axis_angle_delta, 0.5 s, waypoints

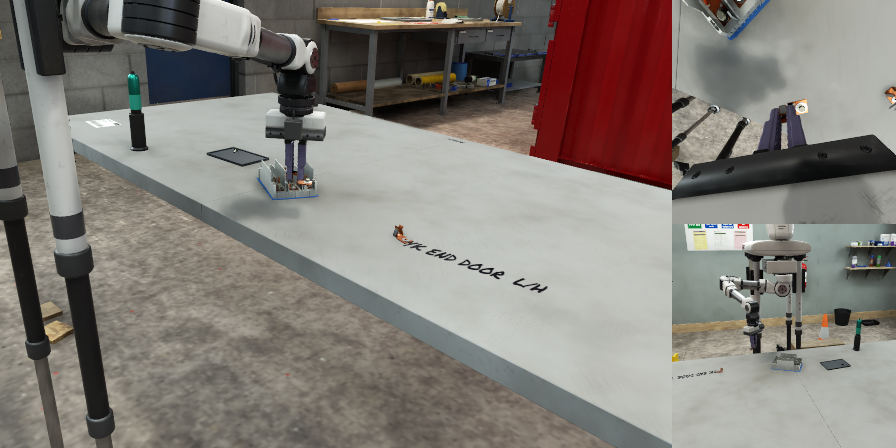R 530 -240 860, 0 -1 -100, 65 -76 0, 9. Base. Camera -194 -1081 1210, 65 65 -38, 72 -70 4

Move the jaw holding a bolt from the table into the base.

position: 3.1 6.6 0.4; rotation: 0.00 0.00 1.00 34.8; gripper: 0.0
base: 0.0 0.0 0.0
